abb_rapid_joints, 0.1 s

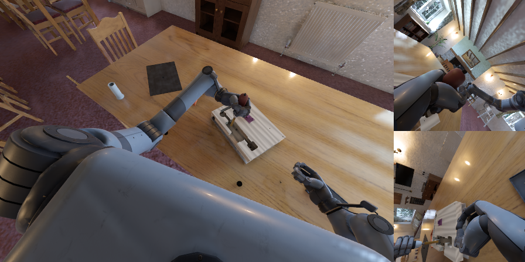R joints -49 49 11 125 125 -31 31, 359 -286 120, 35 94 1, 77 -29 -57, 0, tips 18 39 107, 24 50 109, 6 43 72, -13 41 64. L joints 27 13 -17 81 114 -95 13, 434 -42 229, -91 -42 3, -42 91 -2, 0, tips 38 -58 105, 24 -36 71, 6 -35 71, -12 -31 66. Torso joints 672. Base. Head 21 62. Camera 110 23 648, 44 17 -88, 36 -93 0
T_ROB_R: MoveAbsJ [-48.6,48.6,11.4,124.6,124.8,-31.3,31.2], vmax, fine, tool0;
T_ROB_R: g_MoveTo 0.0;
T_ROB_R: Set_thumb [17.6,39.2,107.4];
T_ROB_R: Set_index [24.2,50.0,108.7];
T_ROB_R: Set_middle [5.6,43.5,72.4];
T_ROB_R: Set_ring [-13.2,40.6,64.2];
T_ROB_L: MoveAbsJ [27.4,12.7,-16.8,81.3,114.0,-94.5,12.9], vmax, fine, tool0;
T_ROB_L: g_MoveTo 0.0;
T_ROB_L: Set_thumb [38.3,-58.2,105.0];
T_ROB_L: Set_index [24.0,-36.3,71.2];
T_ROB_L: Set_middle [5.6,-35.5,70.8];
T_ROB_L: Set_ring [-12.3,-31.3,65.8];
Set_torso [672.4];
Set_base [0.0,0.0,0.0];
Set_head [21.0,62.2];

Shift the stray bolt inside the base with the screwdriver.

T_ROB_R: MoveAbsJ [-48.7,48.5,11.4,124.6,124.8,-31.3,31.2], vmax, fine, tool0;
T_ROB_R: Set_thumb [17.8,39.6,107.2];
T_ROB_R: Set_index [24.2,49.6,108.4];
T_ROB_R: Set_middle [5.6,43.5,71.8];
T_ROB_R: Set_ring [-13.2,40.6,64.3];
T_ROB_L: MoveAbsJ [27.4,13.0,-16.8,81.3,113.9,-94.7,13.2], vmax, fine, tool0;
T_ROB_L: Set_thumb [36.9,-64.7,101.8];
T_ROB_L: Set_index [25.0,-43.3,55.2];
T_ROB_L: Set_middle [5.6,-43.4,57.6];
T_ROB_L: Set_ring [-13.3,-41.0,53.4];
